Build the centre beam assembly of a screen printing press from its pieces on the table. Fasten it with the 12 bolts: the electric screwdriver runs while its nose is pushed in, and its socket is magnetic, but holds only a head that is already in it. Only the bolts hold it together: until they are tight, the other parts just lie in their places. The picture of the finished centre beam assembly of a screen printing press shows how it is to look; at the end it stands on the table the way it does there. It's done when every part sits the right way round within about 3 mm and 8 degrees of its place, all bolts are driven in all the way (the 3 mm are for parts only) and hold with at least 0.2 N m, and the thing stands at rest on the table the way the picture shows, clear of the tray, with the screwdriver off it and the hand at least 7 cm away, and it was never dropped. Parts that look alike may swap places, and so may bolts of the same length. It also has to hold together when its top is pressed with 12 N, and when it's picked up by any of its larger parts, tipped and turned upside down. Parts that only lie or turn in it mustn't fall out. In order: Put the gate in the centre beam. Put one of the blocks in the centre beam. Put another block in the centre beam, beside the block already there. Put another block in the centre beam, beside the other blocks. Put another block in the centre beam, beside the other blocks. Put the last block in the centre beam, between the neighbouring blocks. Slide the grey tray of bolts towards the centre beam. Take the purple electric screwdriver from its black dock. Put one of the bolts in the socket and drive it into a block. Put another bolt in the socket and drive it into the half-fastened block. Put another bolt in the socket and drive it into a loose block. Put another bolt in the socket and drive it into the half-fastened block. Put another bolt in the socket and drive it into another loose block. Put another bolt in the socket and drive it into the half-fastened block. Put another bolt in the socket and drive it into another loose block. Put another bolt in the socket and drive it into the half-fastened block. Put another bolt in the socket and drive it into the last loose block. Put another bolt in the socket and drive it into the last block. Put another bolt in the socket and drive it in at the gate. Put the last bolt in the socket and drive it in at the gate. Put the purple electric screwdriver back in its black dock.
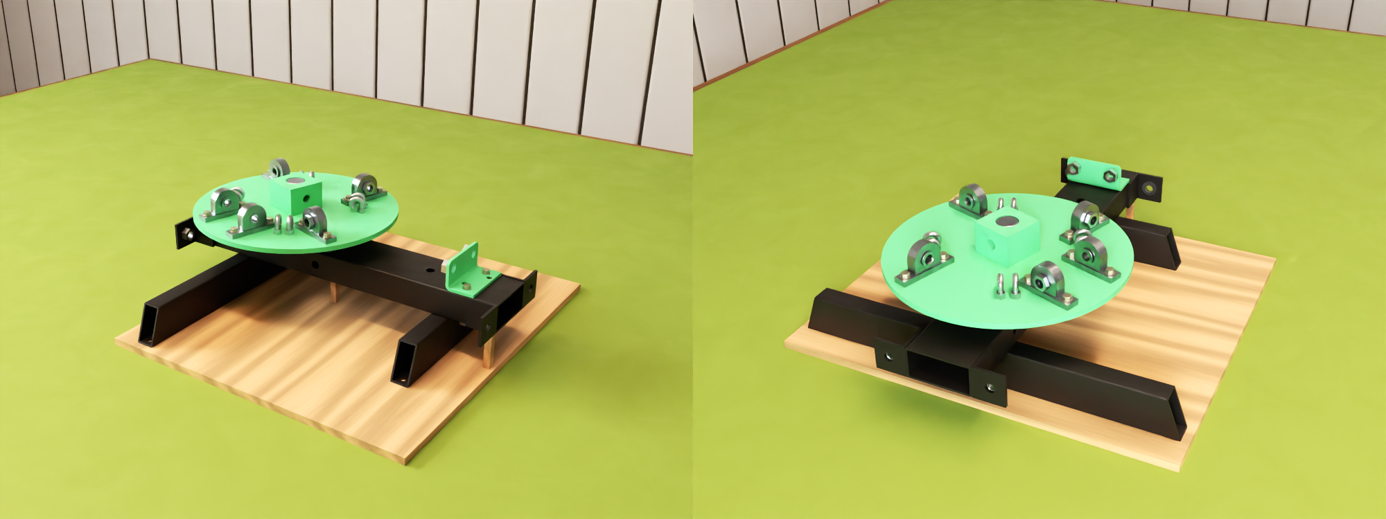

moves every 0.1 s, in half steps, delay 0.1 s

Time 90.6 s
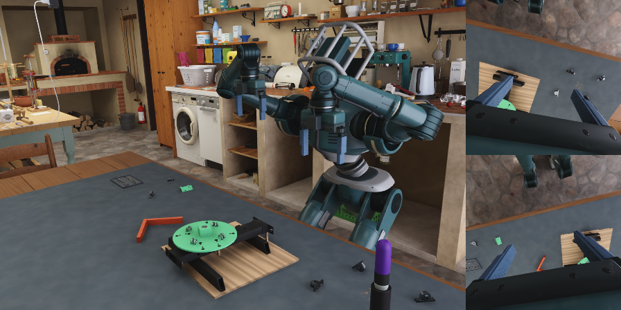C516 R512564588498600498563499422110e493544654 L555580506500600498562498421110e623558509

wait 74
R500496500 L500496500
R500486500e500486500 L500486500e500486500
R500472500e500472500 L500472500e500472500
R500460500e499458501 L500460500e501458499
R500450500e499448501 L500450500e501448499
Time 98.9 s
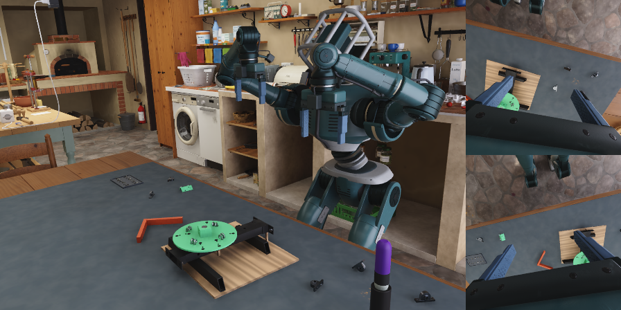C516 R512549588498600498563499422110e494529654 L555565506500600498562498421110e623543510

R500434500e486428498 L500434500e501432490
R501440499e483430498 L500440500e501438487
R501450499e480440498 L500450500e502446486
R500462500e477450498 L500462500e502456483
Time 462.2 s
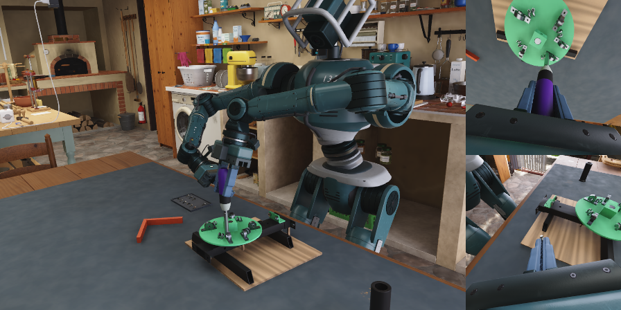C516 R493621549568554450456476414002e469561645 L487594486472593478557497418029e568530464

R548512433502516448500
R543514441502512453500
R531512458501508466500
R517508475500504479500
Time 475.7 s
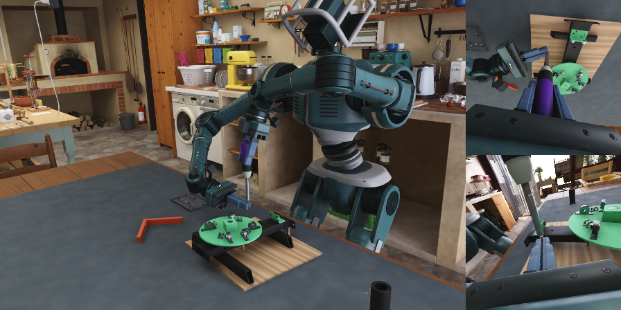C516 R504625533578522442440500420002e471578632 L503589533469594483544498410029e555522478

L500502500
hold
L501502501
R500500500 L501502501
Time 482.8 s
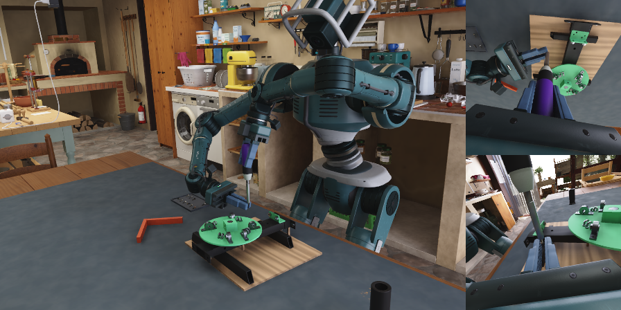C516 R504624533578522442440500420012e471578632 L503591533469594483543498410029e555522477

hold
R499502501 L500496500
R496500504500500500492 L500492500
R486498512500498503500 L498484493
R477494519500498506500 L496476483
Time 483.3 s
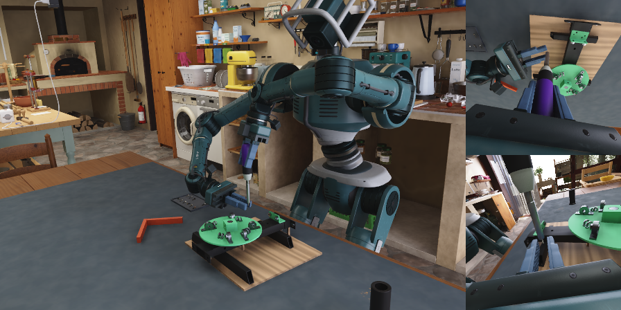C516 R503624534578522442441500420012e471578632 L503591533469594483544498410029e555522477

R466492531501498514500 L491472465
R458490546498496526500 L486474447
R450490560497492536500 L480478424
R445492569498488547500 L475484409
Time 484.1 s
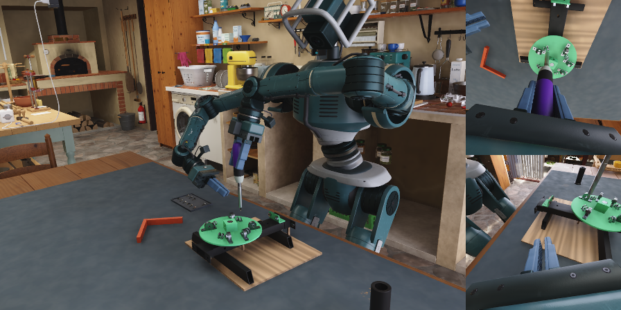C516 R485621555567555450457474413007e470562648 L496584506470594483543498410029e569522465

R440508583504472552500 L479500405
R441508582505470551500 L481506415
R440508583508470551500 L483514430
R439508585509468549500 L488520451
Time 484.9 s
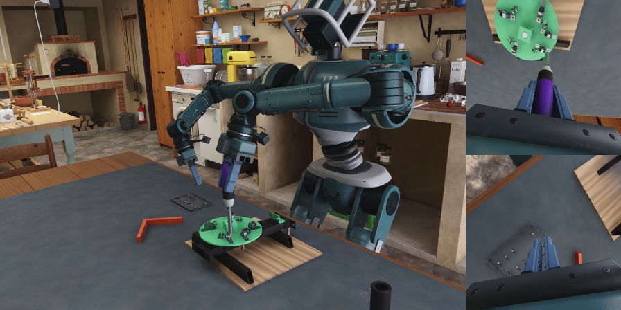C516 R461624590526594479521473406007e479549665 L489589479470594483543498410029e576529460

R454546569519466536500
R460554556517472529500
R471552538511480521500
R484546523506488514500
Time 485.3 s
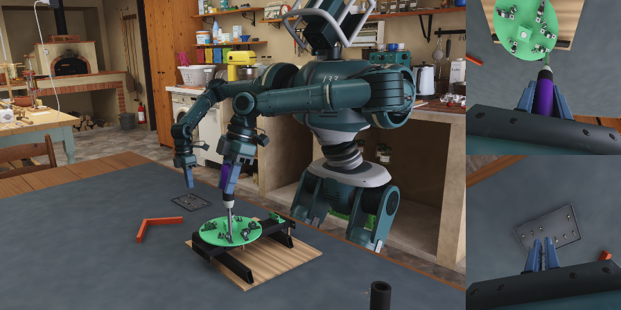C516 R451633604504600495548494412007e481549668 L489589478470594483544498410029e575529460

R495536512505494507500
R499524501
R499512499
hold
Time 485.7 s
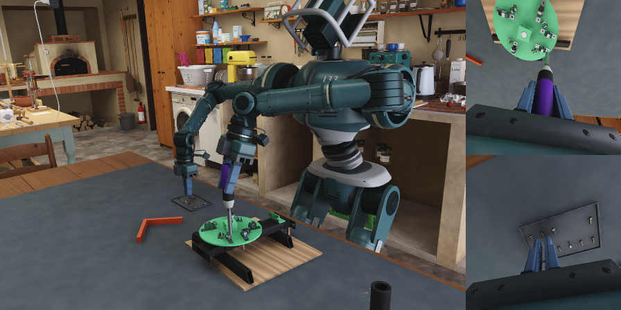C516 R449641607498600498554500416007e480551666 L489589478470594483544498410029e575529460

R500502500
hold
hold
hold
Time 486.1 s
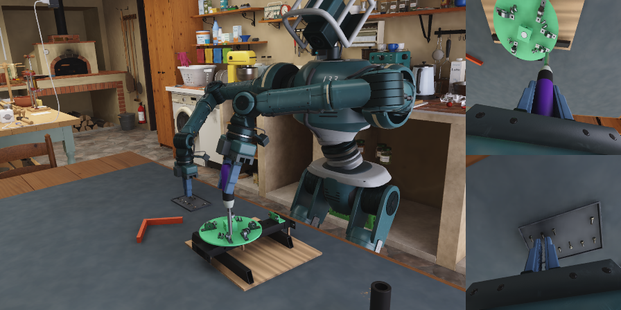C516 R449642607498600498553500415007e480551666 L489589478469594483544498410029e575529460

hold
hold
hold
hold
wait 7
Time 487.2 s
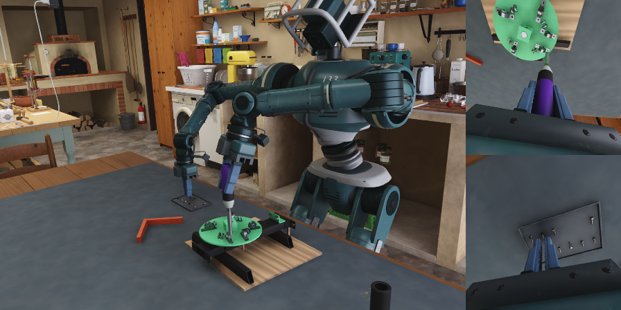C516 R449642607498600498553500415007e480551666 L489589478470594483544498410029e575529460

hold
hold
hold
hold
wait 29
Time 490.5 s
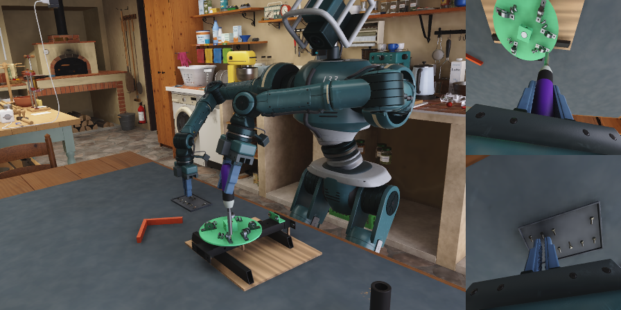C516 R449642607498600498553500415007e480551666 L489589478469594483544498410029e575529460

hold
hold
hold
hold
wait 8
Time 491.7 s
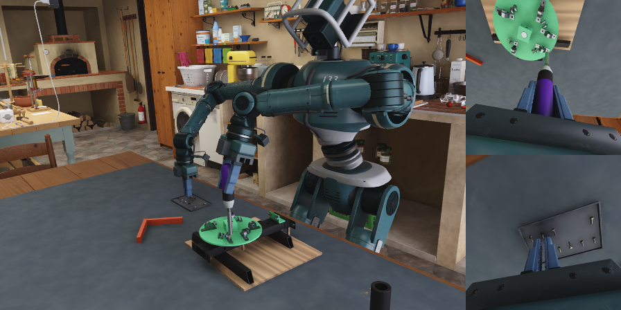C516 R449642607498600498553500415007e480551666 L489589478469594483544498410029e575529460

hold
hold
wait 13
R500502500500502500500 L500502500
R500506500500504500500 L500506500
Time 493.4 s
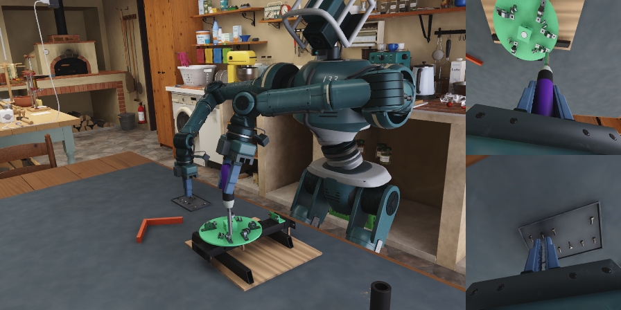C516 R449642607498600498553500415007e480551666 L489589478469594483544498410029e575529460

R500512500500504500500 L500510500
R501516501500504500500 L500510500
R501514501
R499512501500502500500 L500502503
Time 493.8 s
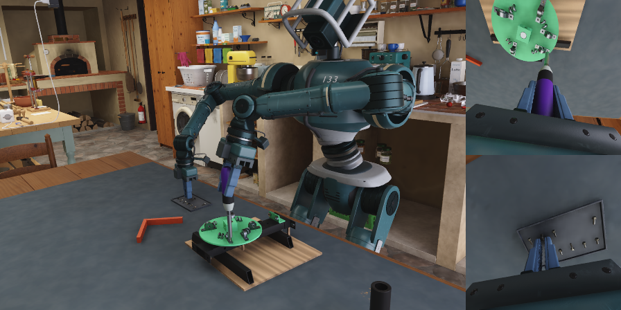C516 R449644607498600498551500414007e479552666 L489591478469594483544498410029e575530460

L500502503
R500502500 L500504500
hold
L500502500
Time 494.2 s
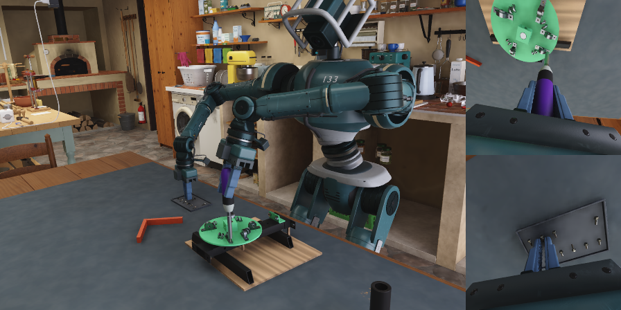C516 R449645607498600498550500413007e479552665 L489592479469594483544498410029e575530460

hold
R500502500500500500493 L500502500
hold
hold
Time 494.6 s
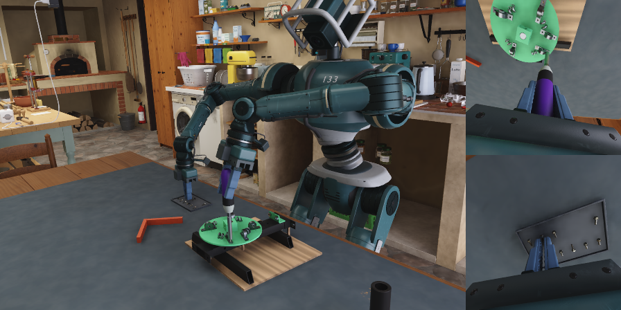C516 R449645606498600498550500413003e479552665 L489593478470594483544498410029e575531460

hold
hold
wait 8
R501496501 L500500500
R503486500
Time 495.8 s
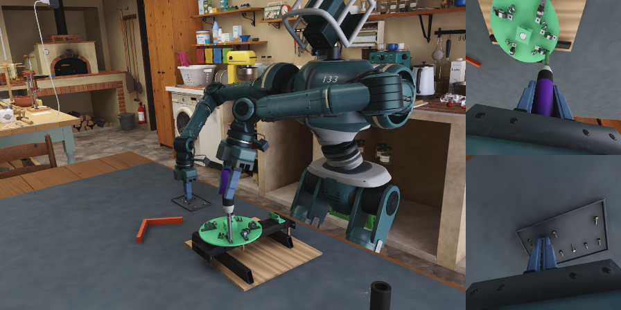C516 R449645607498600498550500413002e479552665 L489593478469594483544498410029e575531460

R507466490496506496500 L500504500
R516450479492512488500 L501506501
R528436463486520477500 L501508501
R540428450483530468500 L501512501
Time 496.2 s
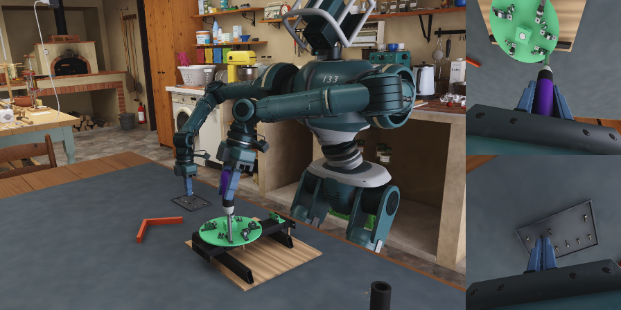C516 R451639605501600496546496412002e480550667 L489593478469594483544498410029e575531460

R549432434481534461500 L500516500
R556442424483536457500e488496486 L500518500
R561464415484536455500 L500518500
R564480409485534454500 L500518500
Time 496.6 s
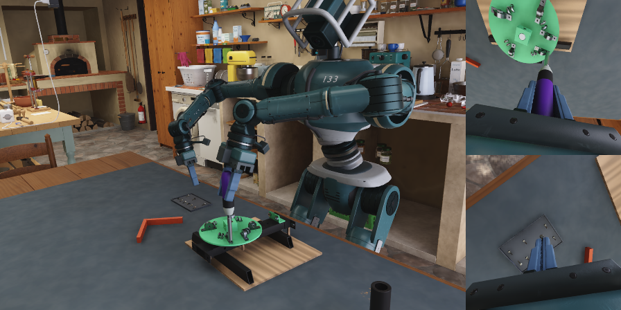C516 R460625592524595480521475405002e479549666 L489594479469594483544498410029e575531459

R569490406488532451500 L500520500
R567492409491532451500e476522461 L500520500
R569492406492530449500
R568492408495528449500
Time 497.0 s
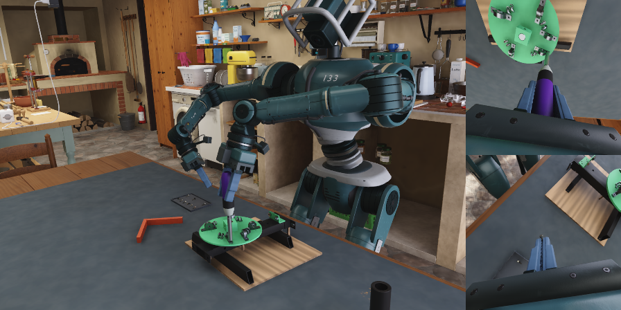C516 R474622573548580464487466407002e474553659 L489594479469594482544497410029e575531460

R571492408496526448500
R568492408498524446500
R567498409499520445500e485550440
R563504414500518443500 Le500504500
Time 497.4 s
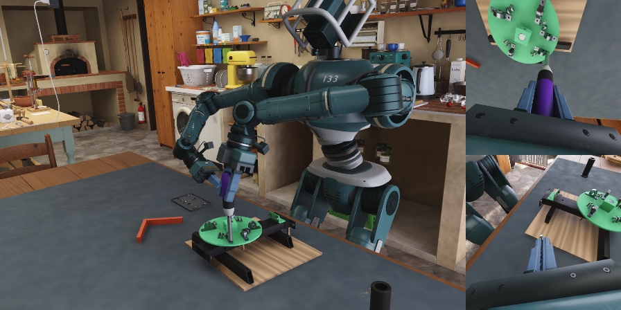C516 R488620554566557451458474413002e470561649 L489594479469594482544497410029e575532460

R557512420500514446500
R551514430501512452500
R539514449501508466500
R523510469502504480500
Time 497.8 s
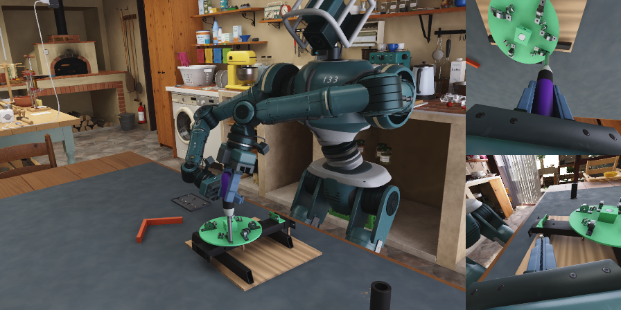C516 R500623538577529444443494418002e470574635 L489595479469594483544497410029e575531460

R511504485501502490500
hold
hold
hold
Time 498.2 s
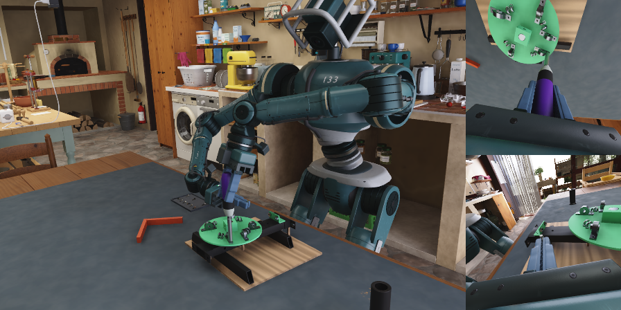C516 R503624534579522442441500419002e471578632 L489595479469594483544497410029e575531460

hold
hold
R499502499
hold
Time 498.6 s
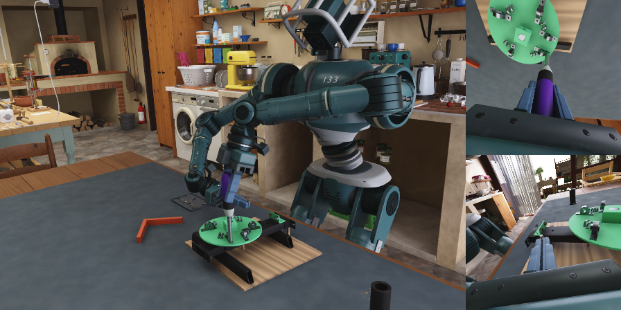C516 R503624534579522442441500419002e471578632 L489595479469594483544497410029e575531460

hold
hold
hold
hold
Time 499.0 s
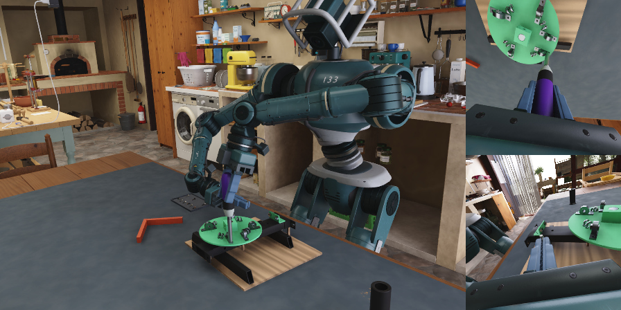C516 R503624534579522442441500419002e471578632 L489595479469594483544498410029e575531460

hold
hold
hold
hold
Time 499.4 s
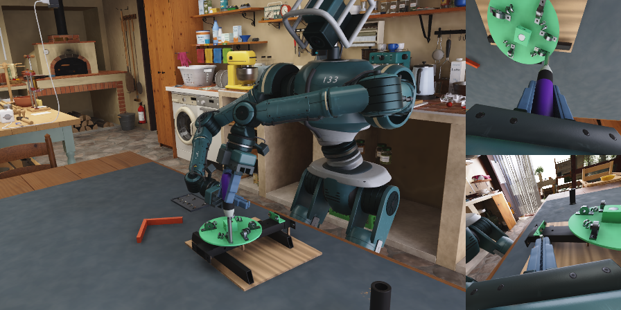C516 R503624534579522442441500419002e471578632 L489595478469594483544498410029e575531460

hold
hold
L500510500
L501508501
L500502500
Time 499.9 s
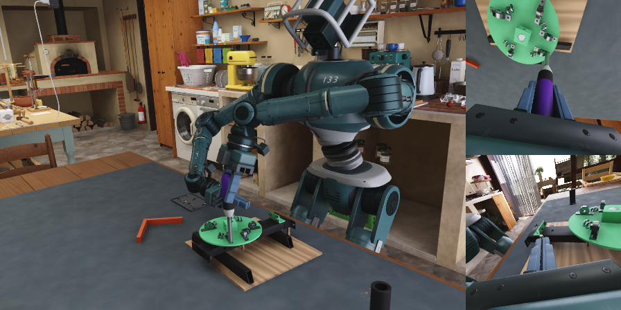C516 R503624534579522442441500419002e471578632 L489595479469594483544498410029e575531460

L500494500
L500484500
L499474501
L499468501
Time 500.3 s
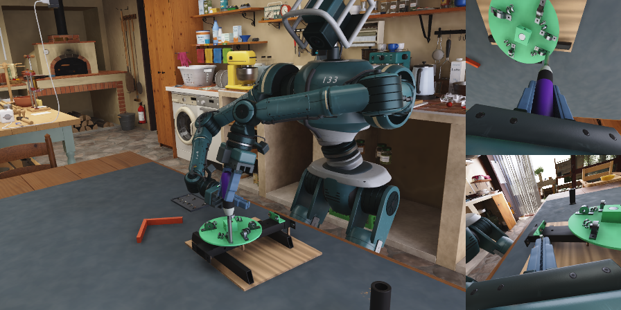C516 R503624534579522442441500419002e471578632 L489594478469594483544498410029e575531460

L501476501
L501488499
L500494500
hold
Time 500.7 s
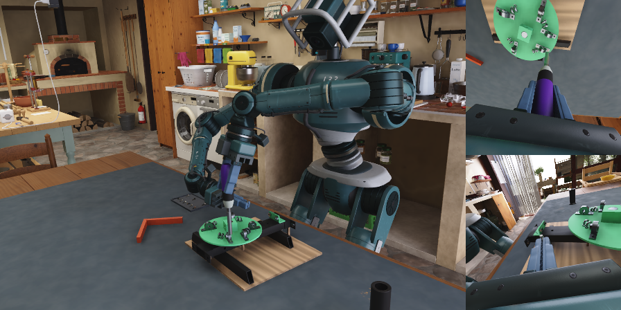C516 R503624534579522442441500419002e471578632 L489589479469594483544498410029e575529460

hold
hold
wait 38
L501494501
L502486504
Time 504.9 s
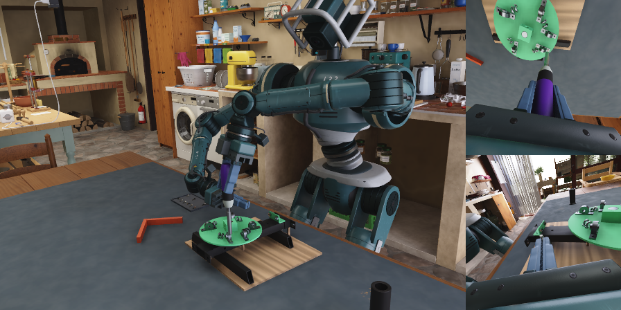C516 R503624534579522442441500419002e471578632 L489589479469594483544498410029e575529460

L503478514500502500500
L505474527500504500500
L509472546500504500500
L514472564500506500500
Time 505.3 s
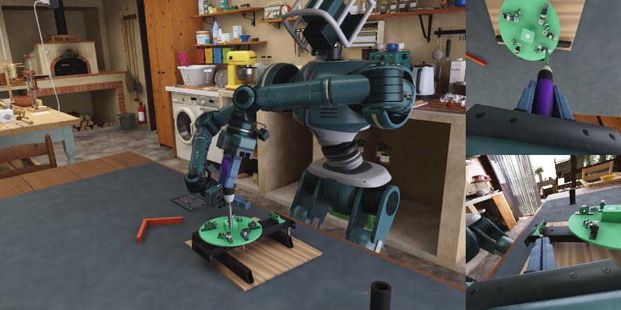C516 R503624534579522442441500419002e471578632 L489585481469594484542498409029e575527460

L518482581500508500500
L521492592500510500500
L521496598500510500500e473480521
L523498599500510500500
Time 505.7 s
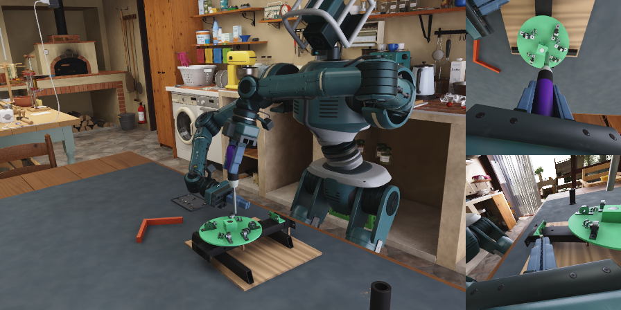C516 R503624534579522442441500419002e471578632 L493582497468594485538498407029e572523463

L524498595501510499500
L525498594501510499500
L524500587500510500500
L520504578500508500500
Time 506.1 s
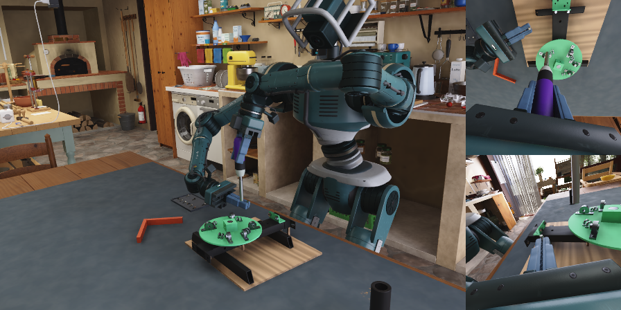C516 R503624534579522442441500419002e471578632 L498581518468594488531498405029e565520468

L517510564500508500500
L513514548
L508516529
L505514515501502499500
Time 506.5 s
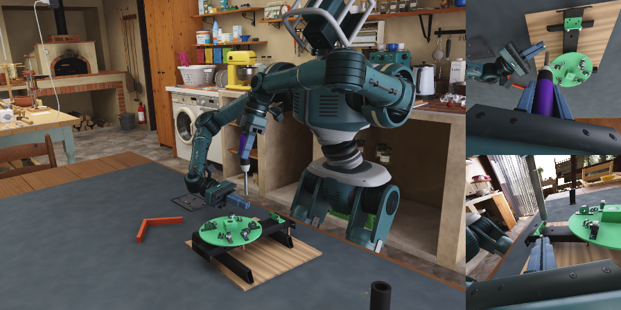C516 R503624534579522442441500419002e471578632 L502583531467594489526498403029e559519474

L502508504
L500502500
hold
hold
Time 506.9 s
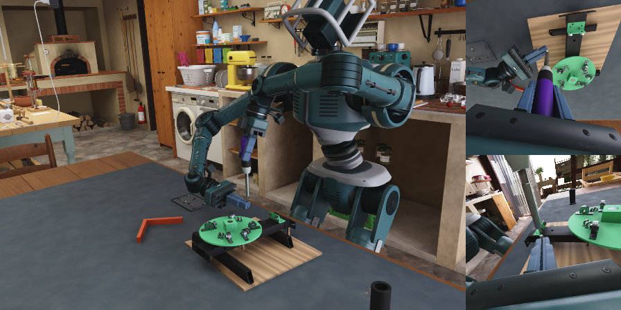C516 R503624534579522442441500419002e471578632 L502586533467594490525498403029e558520475

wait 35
L501502501
L499508501
L499514501
L499516501
R500498500 L501512501
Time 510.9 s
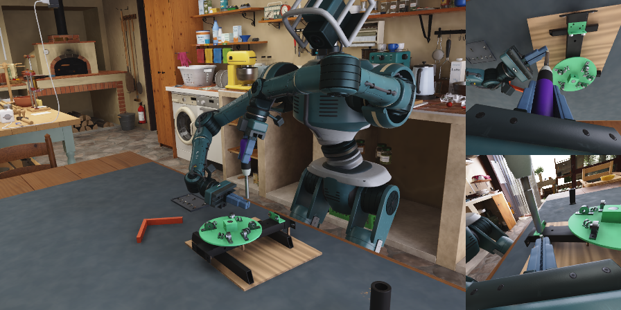C516 R503624534579522442441500419002e471578632 L502588534467594489525498403029e557521475

L500506500
L500502500
L500502500
L500502500
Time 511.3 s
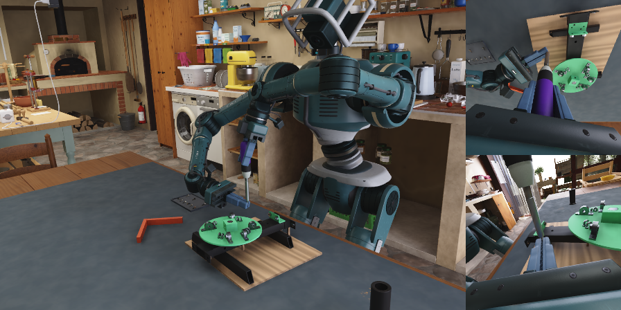C516 R503624534579522442441500419002e471578632 L502589534467594490525498403029e557522475

hold
L500500500
L500502500
hold
hold
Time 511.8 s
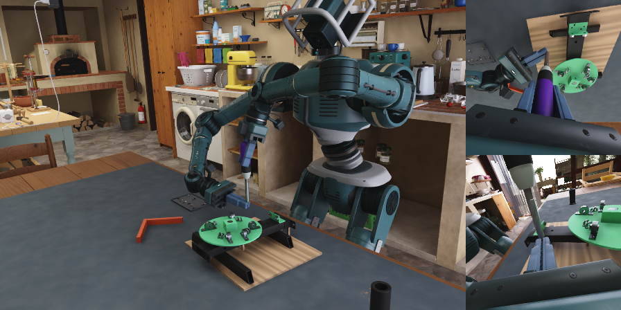C516 R503624534579522442441500419002e471578632 L502590534467594490525498403029e557523475

hold
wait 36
R500500500500500500515
hold
hold
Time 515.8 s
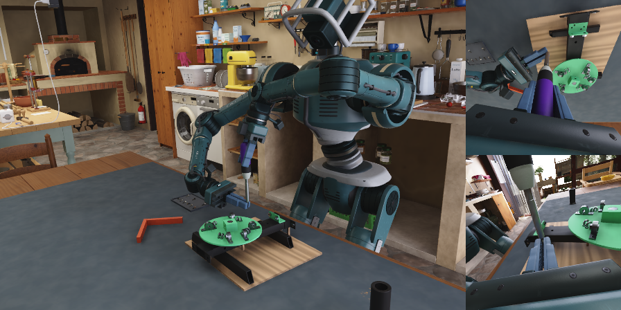C516 R503624533579522442441500419009e471578632 L502590534467594490525498403029e557523475

hold
hold
R497500503 L500494500
R495500506500500500492 L500490500
R486498512499500504500 L497482492
